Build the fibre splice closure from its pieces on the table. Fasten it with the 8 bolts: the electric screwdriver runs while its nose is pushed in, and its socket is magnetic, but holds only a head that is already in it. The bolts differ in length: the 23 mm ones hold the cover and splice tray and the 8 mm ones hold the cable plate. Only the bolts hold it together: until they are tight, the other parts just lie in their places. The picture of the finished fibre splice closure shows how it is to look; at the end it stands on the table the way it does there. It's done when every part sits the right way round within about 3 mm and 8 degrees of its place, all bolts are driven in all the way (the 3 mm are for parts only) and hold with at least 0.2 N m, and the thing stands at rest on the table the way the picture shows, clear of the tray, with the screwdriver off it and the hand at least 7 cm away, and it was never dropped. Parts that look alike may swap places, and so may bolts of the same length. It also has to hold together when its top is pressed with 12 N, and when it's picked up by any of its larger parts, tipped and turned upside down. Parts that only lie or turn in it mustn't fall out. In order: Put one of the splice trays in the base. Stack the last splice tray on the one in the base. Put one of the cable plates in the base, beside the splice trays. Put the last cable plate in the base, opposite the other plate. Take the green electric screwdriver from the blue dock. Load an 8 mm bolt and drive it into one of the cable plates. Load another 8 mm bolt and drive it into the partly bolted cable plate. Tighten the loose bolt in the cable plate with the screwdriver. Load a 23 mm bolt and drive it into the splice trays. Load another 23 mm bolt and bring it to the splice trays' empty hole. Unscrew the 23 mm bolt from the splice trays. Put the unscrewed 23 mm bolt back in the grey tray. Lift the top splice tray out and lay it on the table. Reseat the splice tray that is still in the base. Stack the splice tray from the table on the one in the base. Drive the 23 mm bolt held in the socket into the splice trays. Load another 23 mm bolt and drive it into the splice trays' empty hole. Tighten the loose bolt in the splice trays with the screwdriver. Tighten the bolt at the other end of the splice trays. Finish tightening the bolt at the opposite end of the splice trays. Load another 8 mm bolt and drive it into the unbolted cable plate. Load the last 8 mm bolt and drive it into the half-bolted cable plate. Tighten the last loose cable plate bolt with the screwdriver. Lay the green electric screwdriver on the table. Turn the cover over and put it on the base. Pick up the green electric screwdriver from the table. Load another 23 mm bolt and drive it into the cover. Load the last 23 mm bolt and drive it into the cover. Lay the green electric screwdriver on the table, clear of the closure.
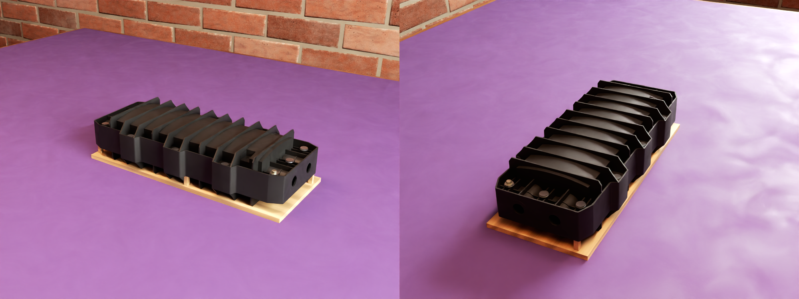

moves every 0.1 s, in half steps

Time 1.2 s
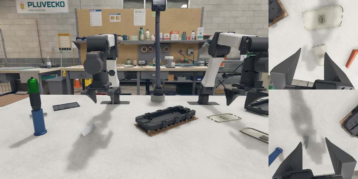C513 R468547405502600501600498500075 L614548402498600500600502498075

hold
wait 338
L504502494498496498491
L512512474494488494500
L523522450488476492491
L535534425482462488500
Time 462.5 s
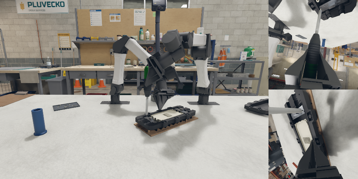C513 R538560425519580444458558569002 L515527409420558515484503401036

R496522504500500504500 L488420498480502522500
R492532510504498508500 L488420498
R486542518510498510500
R480552524514498512500
R477558528516498514500
R475558530
R475558528516498516500
R475556528
R475556528
hold
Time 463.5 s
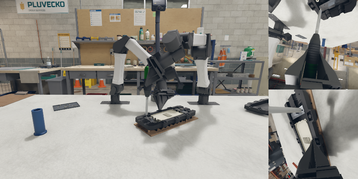C513 R538560426519581444458558569002 L515527409419557514484502401036

hold
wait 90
L490432496486498516500
L492448492492494512500
L490452494492496512500
L486448496490502514500
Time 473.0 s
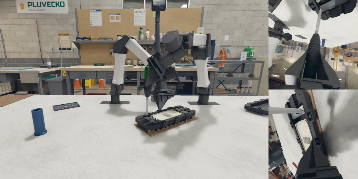C513 R538560426519580444458559569002 L515527409420558514486503401036

L484444498488506518500
L484444498488506518500
hold
hold
hold
hold
hold
hold
hold
hold
hold
hold
hold
hold
hold
hold
hold
hold
hold
hold
hold
hold
hold
hold
hold
hold
hold
hold
hold
hold
hold
hold
hold
hold
hold
hold
hold
L484444498486508518500
L484446498484510518500
L484446498486508518500
L484446498488506518500
hold
L484446500
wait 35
L484446498490504516500
L488450494490500514500
L490452490490496512500
L488448494490500514500
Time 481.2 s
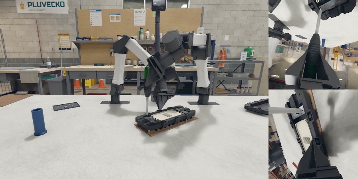C513 R538560426519580443458559569002 L515527409420558514485503401036

L484446498490504516500
L484444500
L484444500490506518500
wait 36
L484454498490506516500
L480474494494506514500
L480490492496506510500
L480496492498506508500
L482502492
L482504494500504506500
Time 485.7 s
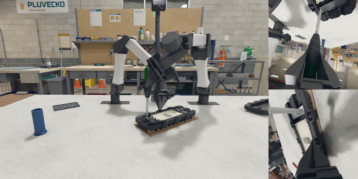C513 R538560426519580443458559569002 L515529408420559514485504401036

L484502494498504506500
L486502496500504506500
L488506494500504504500
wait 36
L488496496498504506500
L490450502490504514500
L490404510482506524500
L488392514479512528500
L486390516479516532500
L486394512477514530500
L488404504478510526500
L484444500486508518500
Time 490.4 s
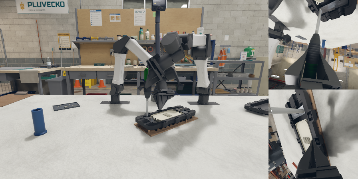C513 R538560426519580443458559569002 L515528409420558515484503401036

L480484496494506512500
L480498494498506508500
L482504494498504506500
L484508492500504506500
L486508492
L486508492500504504500
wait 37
L486480496494504510500
L490428502486506520500
L488400506480510526500
L486394512475516532500
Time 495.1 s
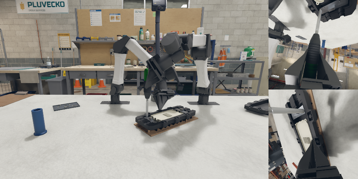C513 R538561426519580443458559569002 L515529408420558515484504401036

L484394512
L486398506477510528500
L484424498482506522500
L478466492492506514500
L478492490496506510500
L480500490498504508500
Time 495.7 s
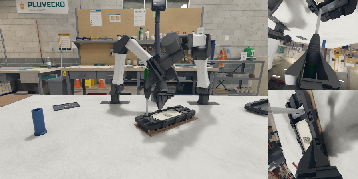C513 R538560426519580443458559569002 L515529409420558516483503402036

L482504490498504506500
L484506492500504506500
L484506492500504504500
hold
L484506492
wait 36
L484500492498504506500
L486458498490504514500
L486410506482506524500
L484394510477512528500
L482390512475516532500
L484394508475514530500
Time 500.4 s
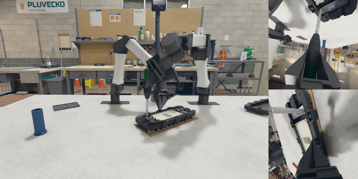C513 R538561426519580443458559569002 L515529409420558516482503402036

L486404504478508526500
L484438500486506518500
L480478496494506512500
L482492494496504508500
L484500494498504506500
L486504494
L486506494500504504500
L486506494
L486506494
hold
L486506494
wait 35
L488472498494504512500
L490422504484506520500
L490398510480510526500
L486392512475516530500
L486394510
L488400506478510526500
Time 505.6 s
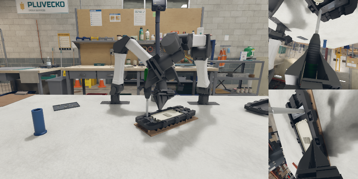C513 R538561426519580443458559569002 L515529409421558517480502402036

L486428500484506520500
L484472494492504514500
L484494492498504508500
L484502492
L486506494500504506500
L486508494500504504500
L486510494
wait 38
L488492494498504508500
L490442500488504516500
L490402508482508524500
L488392510477514530500
L486392510475516532500
L486396506477512528500
L486414502482508524500
L482454498490506516500
L480488494496504510500
L482498494498504508500
L484504494500504506500
L486508494
L486510494500504504500
hold
hold
L486510494
hold
hold
hold
hold
hold
hold
hold
hold
hold
hold
hold
hold
hold
hold
hold
hold
hold
hold
hold
hold
hold
hold
hold
hold
hold
hold
hold
hold
hold
hold
hold
hold
hold
hold
L488514494500502504500
L494526498504502498500
L498542498506502494500
L498554492502502492500
L496564482498502490500
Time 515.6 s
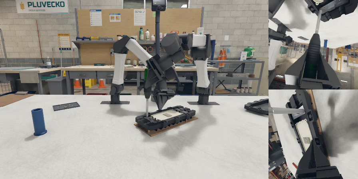C513 R538561426518580443458559569002 L515529409421559518479502402036

L496572478
L497578472496500488500
L499578472
L498578474496500488500
L498578474
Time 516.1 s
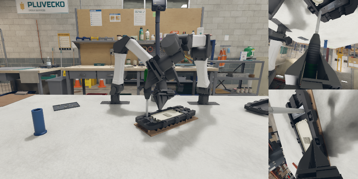C513 R538561426518580443458559569002 L515530409421559518479502402036

hold
hold
L500576478498500486500
L504578484500500484500
L506572490504500484500
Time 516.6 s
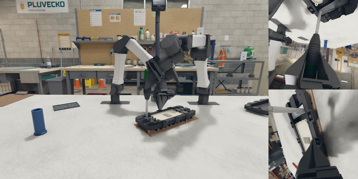C513 R538561426518580443458559569002 L515531409421559519478502402036

L504538498502500490500
L504508502502500496500
L504502504502500498500
L504500502
hold
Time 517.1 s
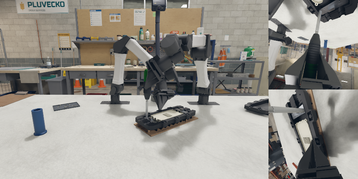C513 R538561426518580443458559569002 L515530409421559519478502402036

hold
hold
hold
hold
hold
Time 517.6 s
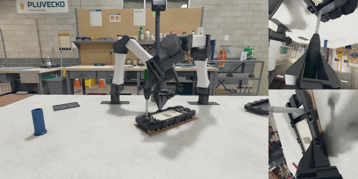C513 R538561426518580443458559569002 L515530409421559519478502402036

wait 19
L502506502
L502502502500500498500
L498472502494502506500
L494438504488504514500
L490408506484506522500
L486386508477508530500
L484370508475508534500
L484356510473510536500
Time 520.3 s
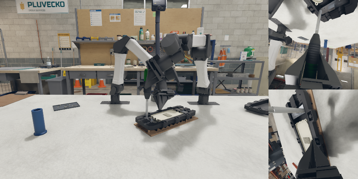C513 R538561426518580443458559569002 L515529409421558519478502402036

L484350510471510537500
L486348510
L488354512471508535500
L492362512473508532500
L494376512475506528500
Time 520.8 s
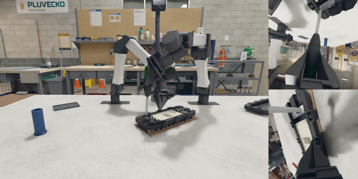C513 R538561426518580443458559569002 L515525410419556517478498402036

L494396510
L492410508482506522500
hold
hold
hold
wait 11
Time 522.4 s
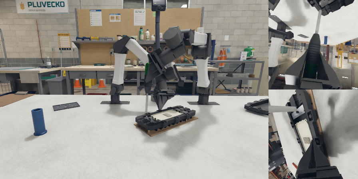C513 R538561426518580443458559569002 L516523410419556516478497402036

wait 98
L492418506
hold
hold
hold
hold
hold
hold
hold
hold
hold
hold
hold
hold
hold
hold
hold
hold
hold
hold
hold
hold
hold
hold
hold
hold
hold
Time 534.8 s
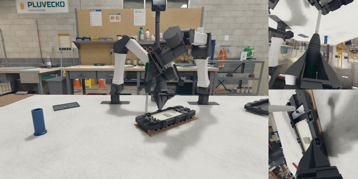C513 R538561426518580443457559569002 L516522410418555516478496402036

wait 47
R477554528 L492422506
R478530518514498512500 L488440510492508516500
R478498506508498512500 L482460512500510512500
R478472498504500510500 L478464514502510512500
R476448494500500510506 L476458512
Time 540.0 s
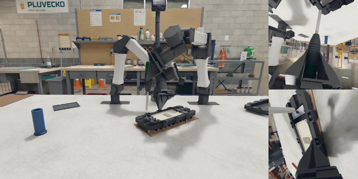C513 R537560425516580443456558569002 L516521411419556517478497403036

R464436493502500510500 L474460508
R452432493508500510504 L474462506498510514500
R422448493514502514500 L476460506
R390474494520506522500
R364492498524510526500
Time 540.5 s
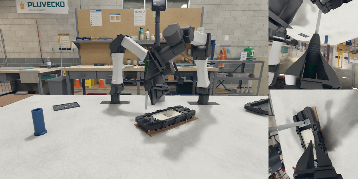C513 R526552422509583445457553573008 L515520410419556518477498403036

R350500501527512531500
R340504513529512531500
R338508525533514529505
R339508539534514527500
R345508551536514525497
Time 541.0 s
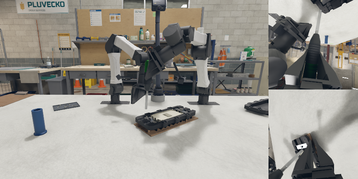C513 R499551421491589456462538584012 L515520410419556518477498403036

R351510563538514521500
R355512575542514519500
R358510585542516515500
R366510596544516513500
R378510604544518509500
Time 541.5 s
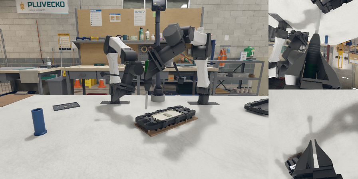C513 R474551431479594474473520594010 L515520410419556518477498403036

R390512604542520503500
R400510584538524497500
R409506554530530489500
R406504516518538482500 L478464506
R400504480504544476500 L476462506496508518500
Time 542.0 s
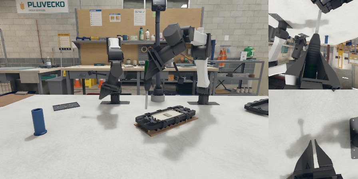C513 R453553442477597495497505600010 L515520411419556518477498403036

R385502460496550476500 L480438512494508524500
R373502454492550476500 L482408518493506534500
R363506462488548480500 L481384532499508544500
R358512473486546482500 L483362552507510552500
R356518491484544484500 L497340580515514558500
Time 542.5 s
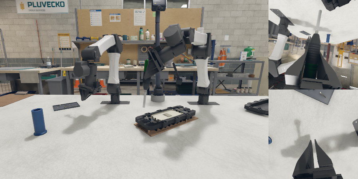C513 R427554440488599501536503593010 L515518413416550521478503403036

R356520505484542486500 L510326604521520562500
R358522519482538490500 L522336612519522558500
R361522529482536492500 L532358609517522552500
R367524540482534496500 L530388585511518540500
R377526548484532498500 L525416558
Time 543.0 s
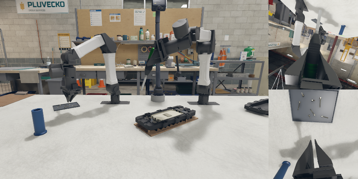C513 R403559450495600499563504578010 L519504430410529532471514405036

R393526548486528500500 L515434532498510524500
R415524542488522502500
R447528531492514498500
R480534522496508496500 L506442512
R496530508496502494500
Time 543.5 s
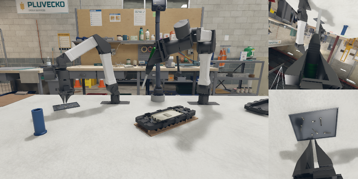C513 R392564460496600498574504567010 L520504431410527533471517406036

R500526500
R504524498
hold
hold
hold
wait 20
